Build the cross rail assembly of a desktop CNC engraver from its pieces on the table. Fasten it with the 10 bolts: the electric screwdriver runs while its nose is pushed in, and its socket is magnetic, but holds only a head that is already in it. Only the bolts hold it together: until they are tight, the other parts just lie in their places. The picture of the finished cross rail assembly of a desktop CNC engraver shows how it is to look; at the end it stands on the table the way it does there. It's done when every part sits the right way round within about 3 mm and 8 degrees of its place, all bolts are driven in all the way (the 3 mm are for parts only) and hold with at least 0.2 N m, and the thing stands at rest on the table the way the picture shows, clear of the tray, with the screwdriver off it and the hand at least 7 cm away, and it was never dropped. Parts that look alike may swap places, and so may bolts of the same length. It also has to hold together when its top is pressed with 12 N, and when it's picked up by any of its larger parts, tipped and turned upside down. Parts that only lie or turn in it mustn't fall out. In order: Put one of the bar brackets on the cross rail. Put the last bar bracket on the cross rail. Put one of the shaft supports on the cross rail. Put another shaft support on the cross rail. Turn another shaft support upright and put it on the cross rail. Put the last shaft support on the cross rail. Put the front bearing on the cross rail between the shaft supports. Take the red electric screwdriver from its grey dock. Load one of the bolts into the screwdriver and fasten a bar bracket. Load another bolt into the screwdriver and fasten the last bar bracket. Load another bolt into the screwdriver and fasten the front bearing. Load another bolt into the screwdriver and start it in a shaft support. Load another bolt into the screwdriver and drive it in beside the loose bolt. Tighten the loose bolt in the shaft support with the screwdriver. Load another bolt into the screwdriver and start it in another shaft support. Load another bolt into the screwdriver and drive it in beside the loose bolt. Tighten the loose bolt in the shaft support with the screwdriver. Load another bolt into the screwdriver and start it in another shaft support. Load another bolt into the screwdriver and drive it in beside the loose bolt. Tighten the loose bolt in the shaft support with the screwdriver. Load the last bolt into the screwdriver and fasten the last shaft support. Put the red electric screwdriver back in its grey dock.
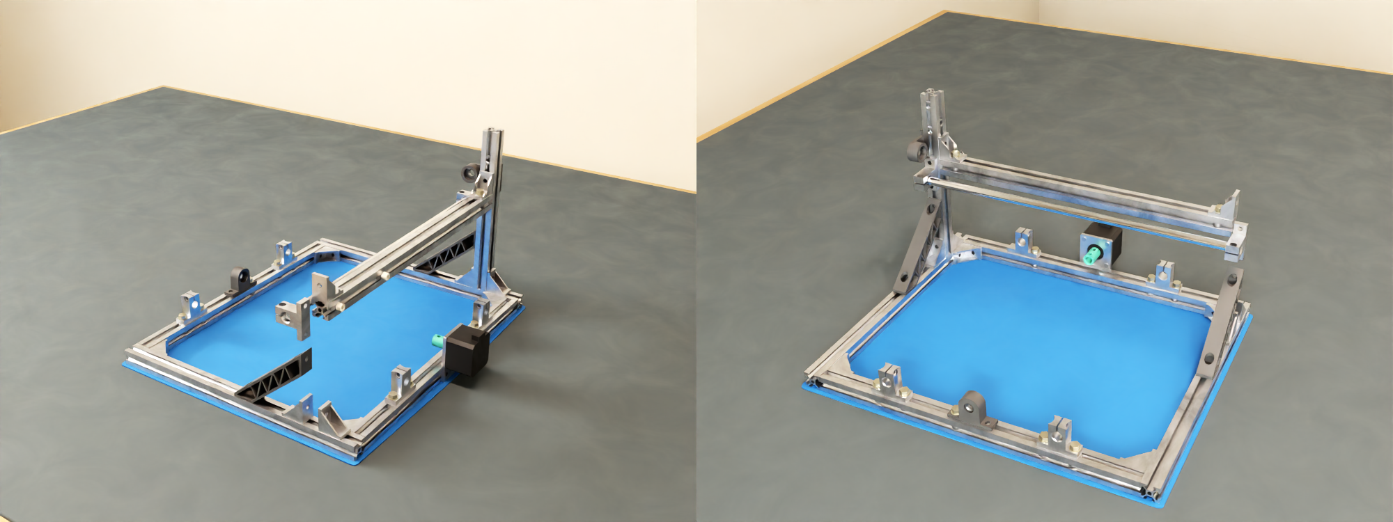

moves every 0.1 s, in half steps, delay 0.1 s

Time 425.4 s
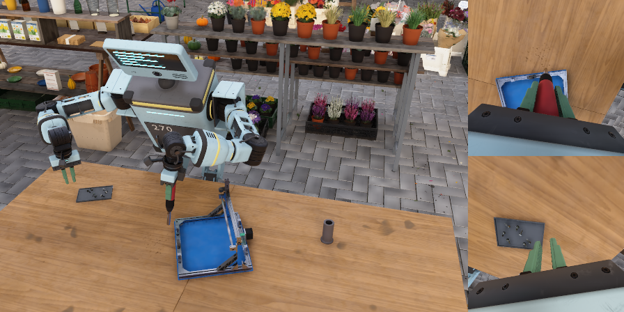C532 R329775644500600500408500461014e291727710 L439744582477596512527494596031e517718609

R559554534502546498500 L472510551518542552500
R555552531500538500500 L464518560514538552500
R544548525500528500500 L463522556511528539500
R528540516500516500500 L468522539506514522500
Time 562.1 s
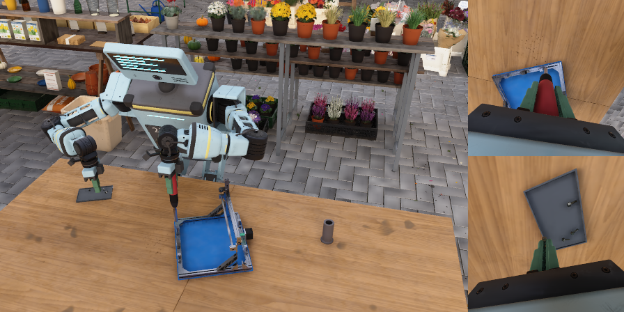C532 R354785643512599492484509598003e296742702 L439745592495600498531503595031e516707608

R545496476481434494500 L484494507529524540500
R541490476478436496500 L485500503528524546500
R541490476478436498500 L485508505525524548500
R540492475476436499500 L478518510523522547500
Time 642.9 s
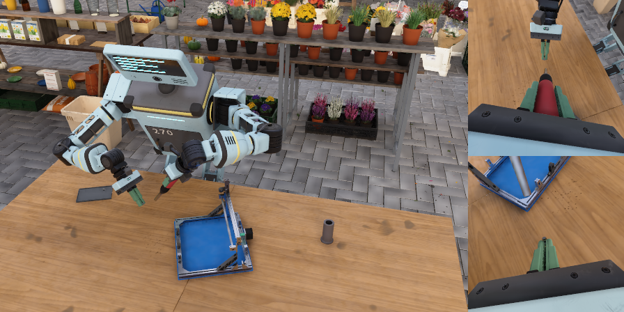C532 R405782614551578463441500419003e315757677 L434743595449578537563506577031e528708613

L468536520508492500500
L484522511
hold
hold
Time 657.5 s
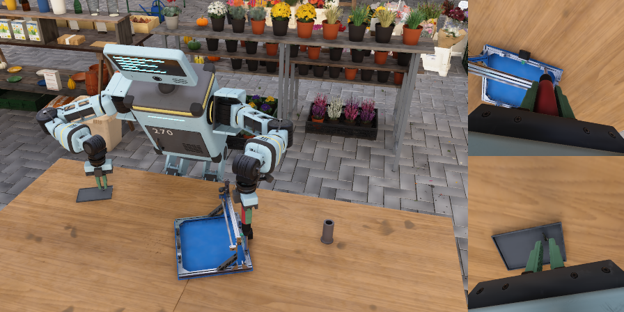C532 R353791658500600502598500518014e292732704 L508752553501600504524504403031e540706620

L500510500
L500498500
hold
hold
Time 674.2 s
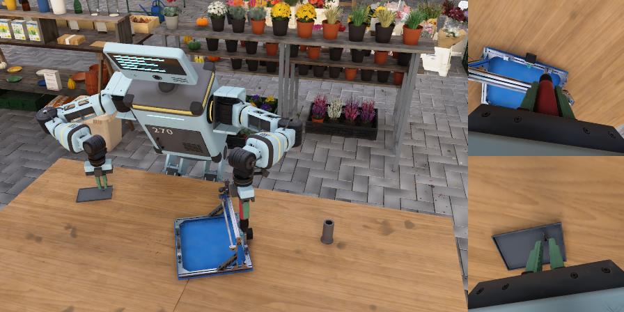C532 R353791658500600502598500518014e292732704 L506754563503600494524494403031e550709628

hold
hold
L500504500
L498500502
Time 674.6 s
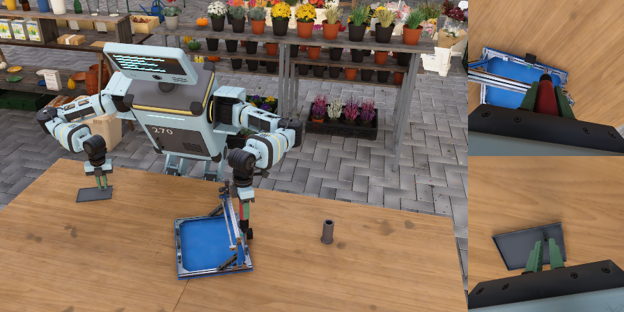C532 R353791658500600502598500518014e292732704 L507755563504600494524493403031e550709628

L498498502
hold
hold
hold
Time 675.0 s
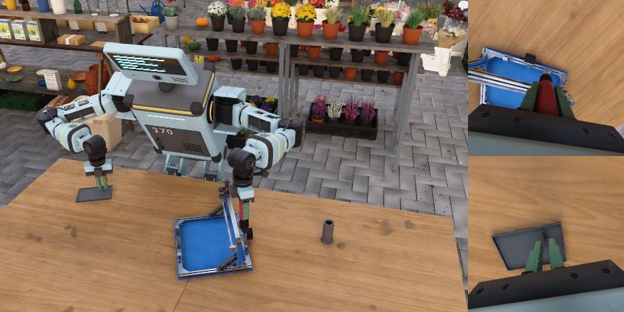C532 R353791658500600502598500518014e292732704 L507755563504600494524493403031e550709628

hold
hold
L498506502
L498512502
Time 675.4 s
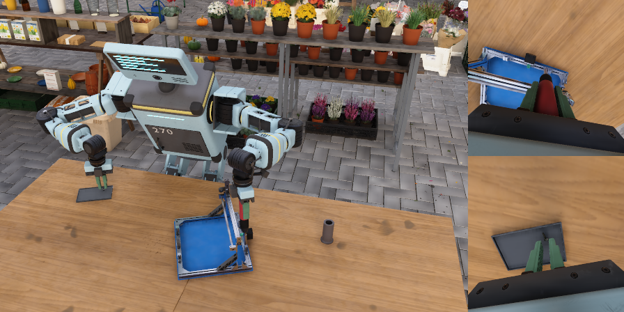C532 R353791658500600502598500518014e292732704 L507755563504600494524493403031e550709628

L500516502
L500516502
hold
hold
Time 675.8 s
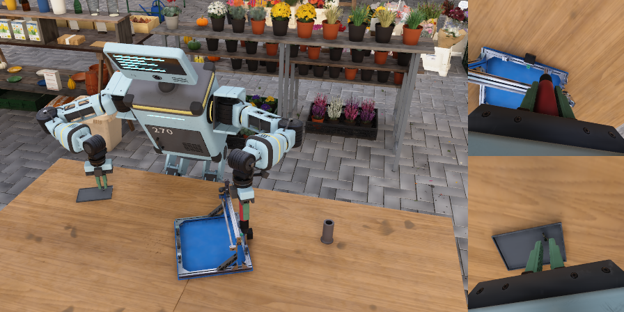C532 R353791658500600502598500518014e292732704 L507756563504600493524493403031e551709628

hold
hold
hold
hold
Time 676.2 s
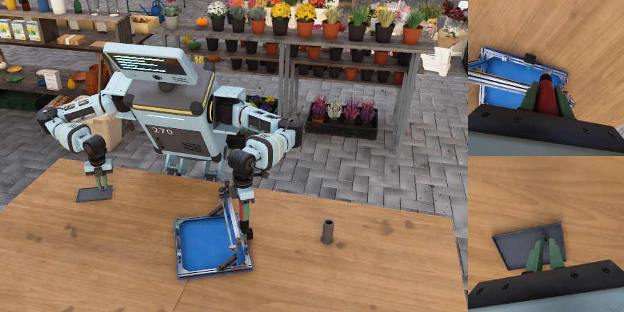C532 R353791658500600502598500518014e292732704 L507756563504600493524493403031e551709628

hold
hold
hold
hold
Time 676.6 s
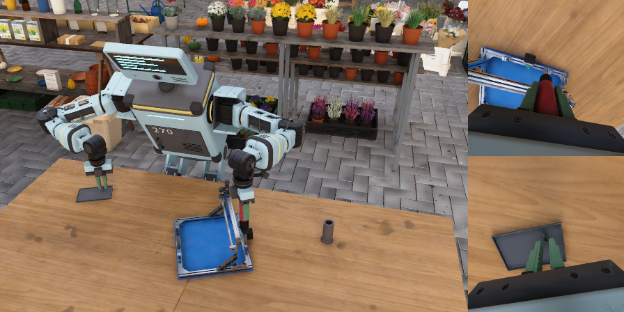C532 R353791658500600502598500518014e292732704 L507756563504600493524493403031e551709628

hold
hold
L500510500
hold
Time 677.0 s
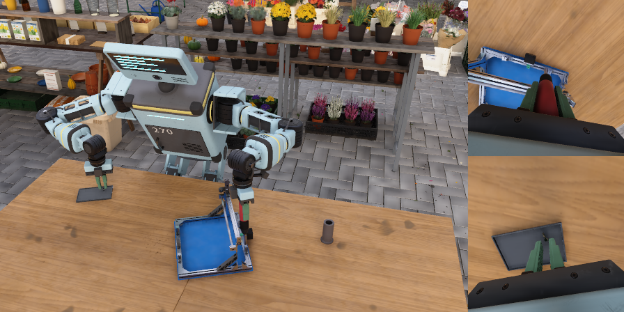C532 R353791658500600502598500518014e292732704 L506756563504600493524493403031e551709628

hold
hold
hold
hold
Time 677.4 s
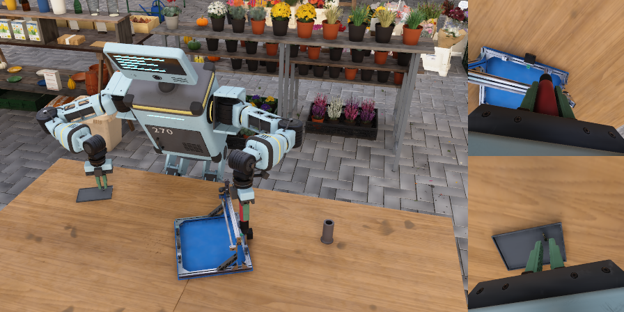C532 R353791658500600502598500518014e292732704 L506756563504600494524493403031e550709628

hold
hold
hold
hold
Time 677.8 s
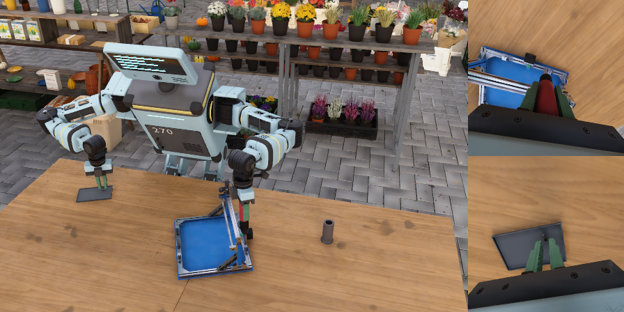C532 R353791658500600502598500518014e292732704 L506756563504600494524493403031e550709628

hold
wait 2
R502504500498496500500
R502508500498494500500
R500510500
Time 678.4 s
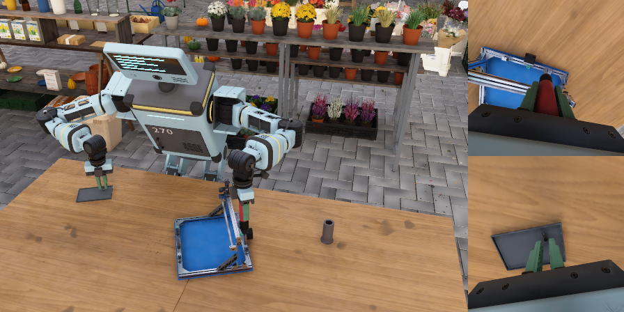C532 R353792658500600501598500520014e292732704 L506756563504600494524493403031e550709628

R500512500
R500510500
R498510498
R500510498
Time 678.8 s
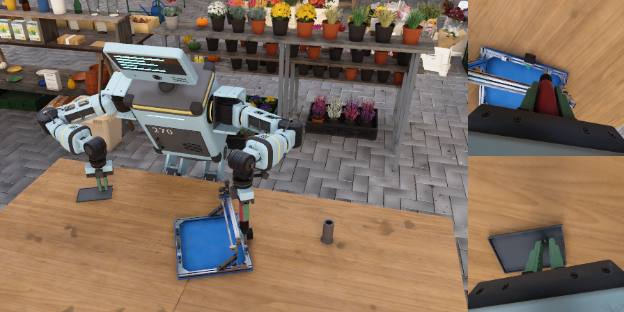C532 R353794658500600501598500520014e292733704 L506756563504600494524493403031e550709628

R500508500
R500504500
hold
hold
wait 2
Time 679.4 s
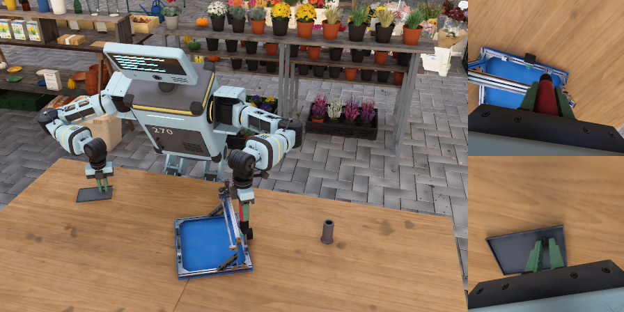C532 R353795658500600501598500520014e292733704 L506756563504600494524493403031e550709628

hold
hold
R500500498500500500486
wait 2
R500500500
R499500496
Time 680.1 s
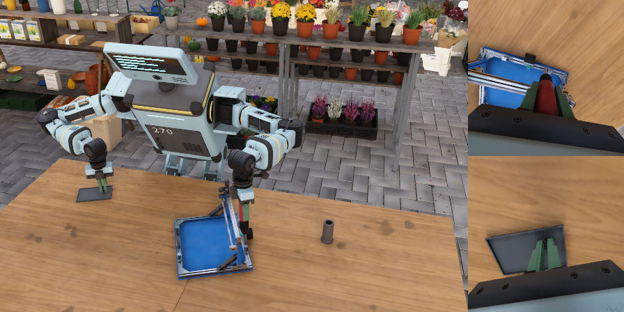C532 R353795658500600501598500520008e292733704 L506756563504600494524493403031e550709628

R498500489
R497500485
R495500483
R495500485
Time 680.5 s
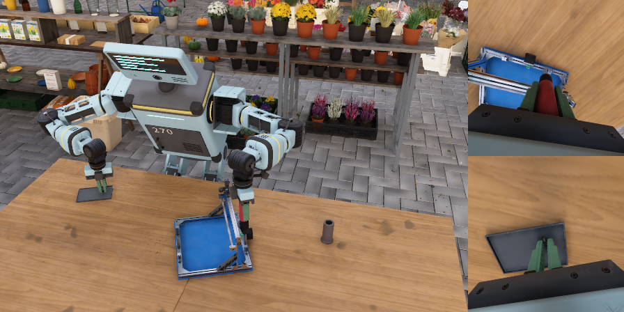C532 R352795655500600501598500521008e293733703 L506756563504600494524493403031e550709628

hold
R499500496500500500515
R500500498500500500505
hold
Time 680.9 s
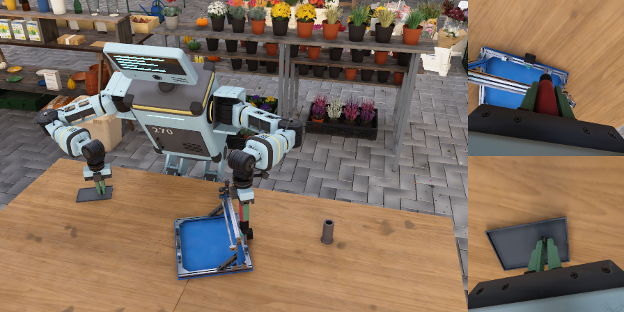C532 R352795654500600501598500520020e293733703 L506756563504600494524493403031e550709628

hold
hold
hold
R500496502
R499490504
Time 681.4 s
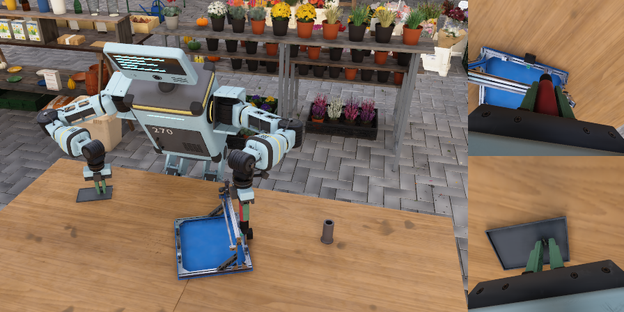C532 R352795654500600501598500521013e293733703 L506756563504600494524493403031e550709628

R497484504
R497482506
R497486506
R499492504
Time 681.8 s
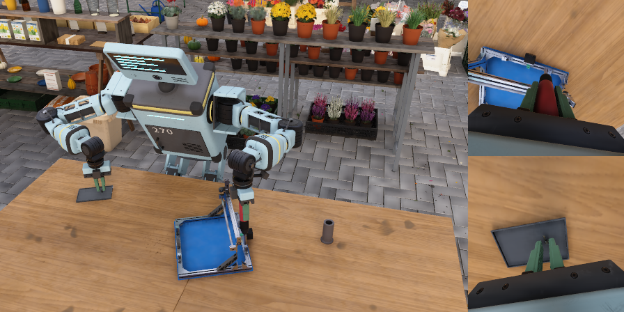C532 R351792655500600501598500520013e292732704 L506756563504600494524493403031e550709628

hold
hold
hold
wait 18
R500498500500506500503
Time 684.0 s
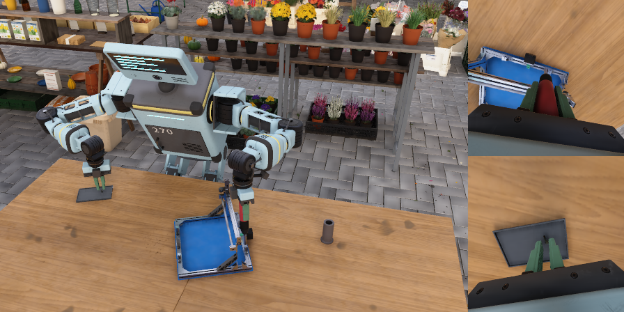C532 R351791656500600501598500520013e292731704 L506756563504600494524493403031e550709628

R500490500500520500500
R500484500500536500495
R498482500500554500500
R498484500500570500500
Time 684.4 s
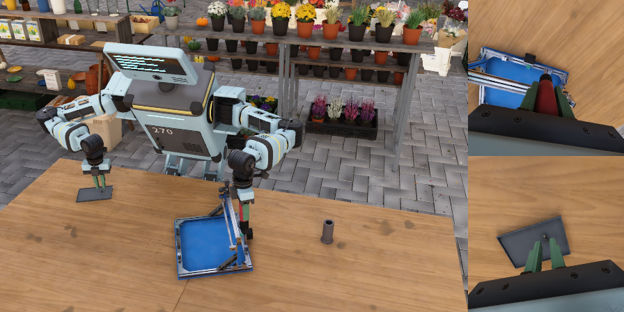C532 R351788656500600501600500495016e292731705 L506756563504600494524493403031e550709628

R500484500500574500505
R500486500500574500500e498492502
R500488500500574500500
R500488500500574500500
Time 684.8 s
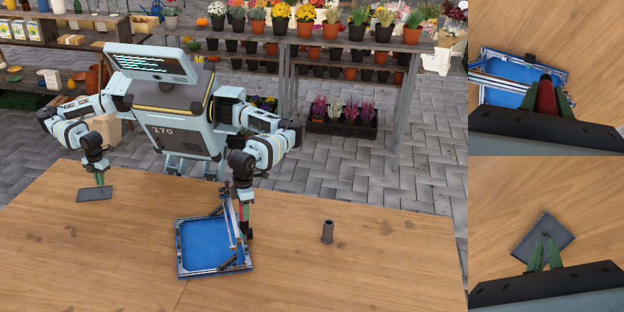C532 R351785656500600501582501443011e292730705 L506756563504600494524493403031e550709628

R500488502500574500500
R498488502500574500500
R500488502500574500500
R500490502500574500500
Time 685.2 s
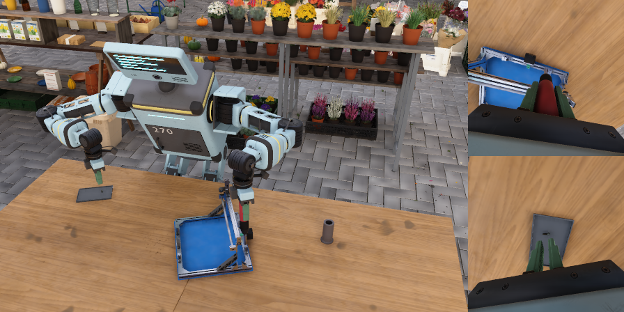C532 R351782656499600501539501408011e292730705 L506756563504600494524493403031e550709628

R498496502500572500500e497494504
R498504502500574500500
R500508502500574500500
R500512502500574500500
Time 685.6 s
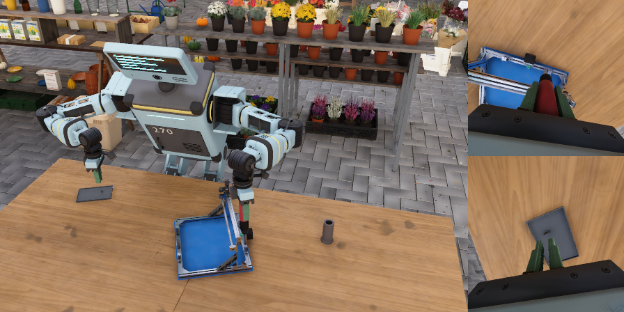C532 R350783657499600501485501401011e292730706 L506756563504600494524493403031e550709628

R500514502500574500500
R498514500500574500500
R498514500500574500500
R500516500500572500500e499504504
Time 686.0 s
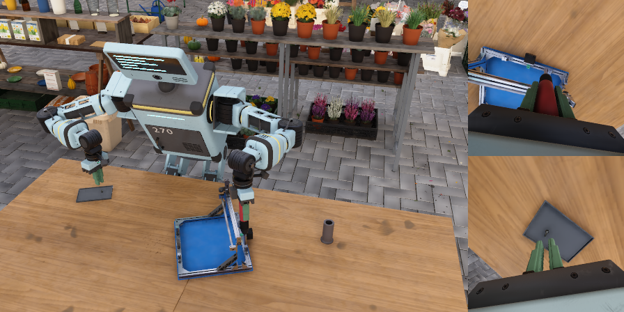C532 R350786657500600501430501428011e292733707 L506756563504600494524493403031e550709628

R500518500500568500500
R500518500500558500500
R502522500500538500500
R502522500500518502500
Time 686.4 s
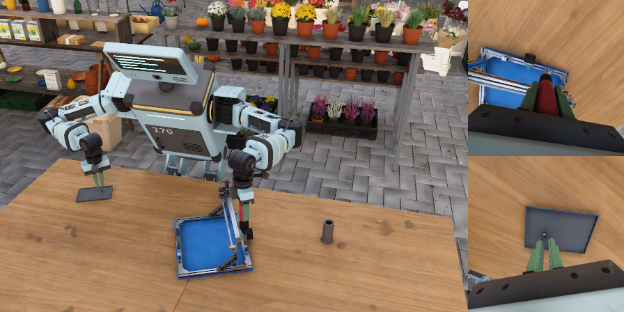C532 R350790657500600501410500457011e292734707 L506756563504600494524493403031e550709628

hold
R500504500
hold
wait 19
R500504500498500498500
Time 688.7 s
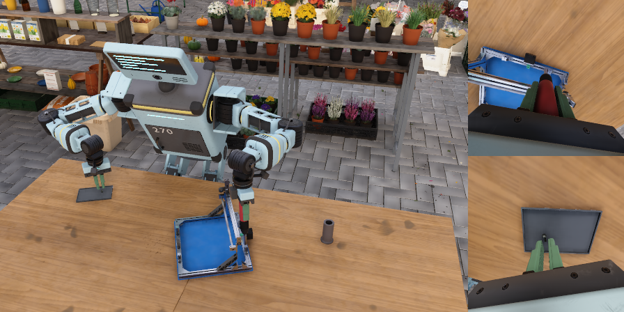C532 R350791657499600501409500459011e292735707 L506756563504600494524493403031e550709628

R498508500
R498510500
R500510500
R500510498
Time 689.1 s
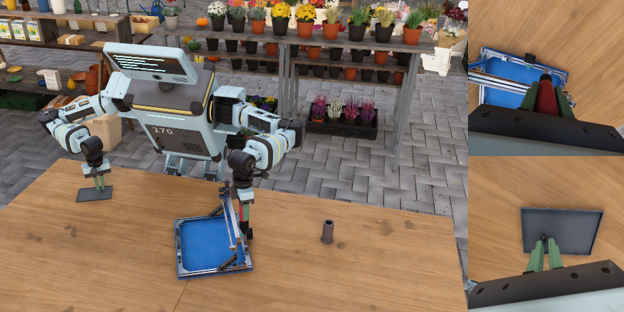C532 R350793658500600501409500459011e292735709 L506756563504600494524493403031e550709628

R500510498
R500510500
R500510502
R500510500
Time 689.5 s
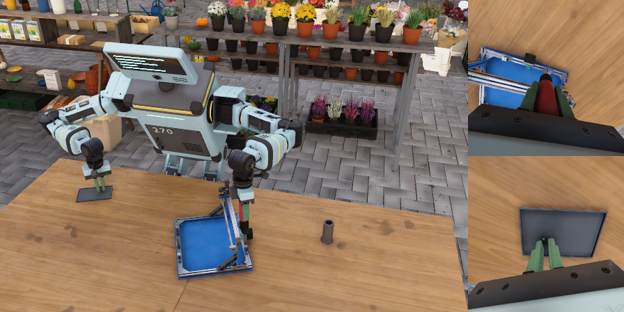C532 R350795658500600501409500459011e292736709 L506756563504600494524493403031e550709628

R500508500
R500500500 L500500498500500500500
R500500498
L500502498
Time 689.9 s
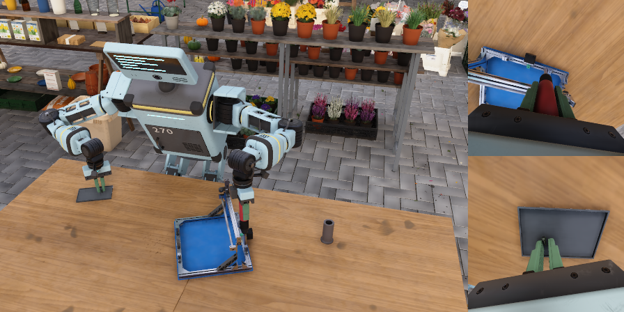C532 R350796658500600501409500459011e292736709 L506756563504600494524493403031e550709628

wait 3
R500500500
hold
hold
R500500498500500500489
hold
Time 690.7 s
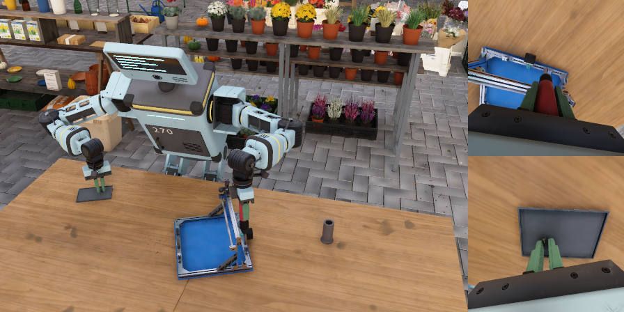C532 R350796658500600501409500459011e292736709 L506756563504600494524493403031e550709628

hold
R500500500
hold
hold
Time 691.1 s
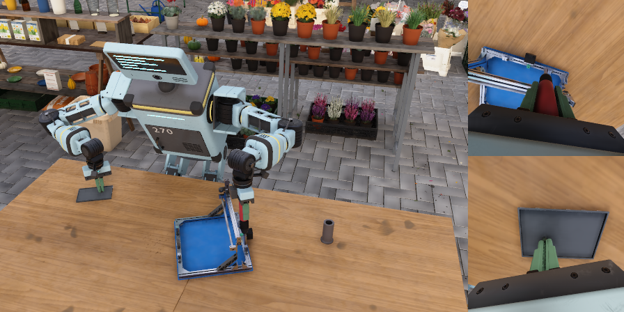C532 R350796658500600501409500459003e292736709 L506756563504600494524493403031e550709628

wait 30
L500502500
R505482497 L500492500
R512462490500500498500 L500480500
R534454472495494493500 L500462500
R560460453489486486500 L500450502
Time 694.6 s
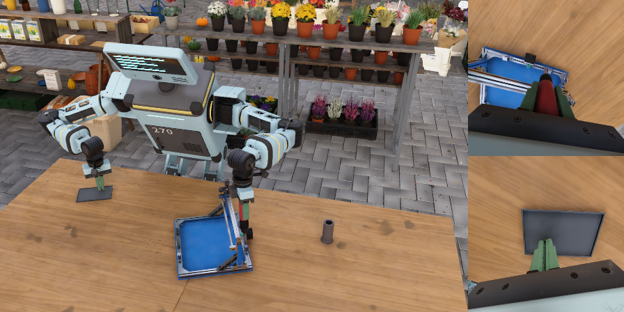C532 R352790656501600500409501458003e293736705 L506753563504600494524493403031e550708628

R577470440481480480500 L504436499502492502500
R582480435478476475500 L507420493503482505500
R580484434476474475500e520516459 L507408493504472509500
R580484436472474474500 L503404494508464510500
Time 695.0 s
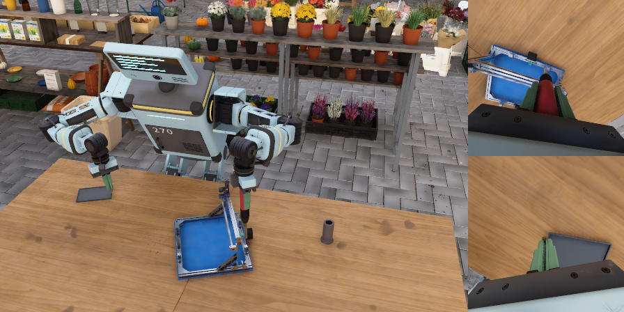C532 R368784643517598489418508444003e298740694 L507739563501600496533495406031e548703626

R580482436470474476500 L482414507510456512500
R577484438468476475500 L453432521512450513500e476470487
R577484438470478478500 L435458530516446511500
R576484435469478480500 L428484535518444512500
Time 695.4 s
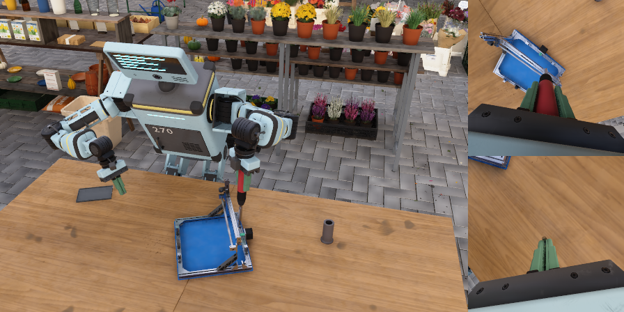C532 R388780628540587472433507426003e303745687 L499721566491600504567509426031e543697623

R576490435472482484500 L426502536520442512500
R571498441478488488500e537526454 L424504534522440511500e489498494
R555510458487492493500 L424504534525442509500
R532520474494496497500 L424504532527442507500
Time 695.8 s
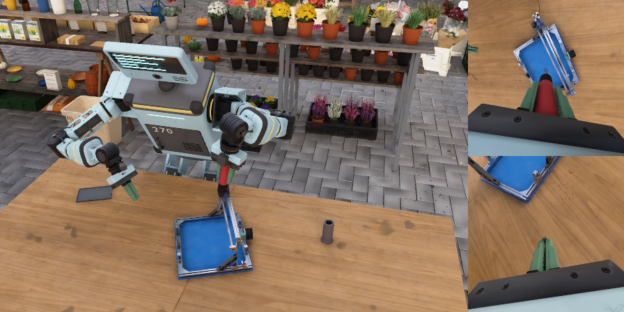C532 R403780616551578465441501419003e311750678 L483723573480597513590524463031e540697621

R515516487 L426504532527442507500
L429508531529442506500
L426510532532444504500e487502491
L424514532532446502500
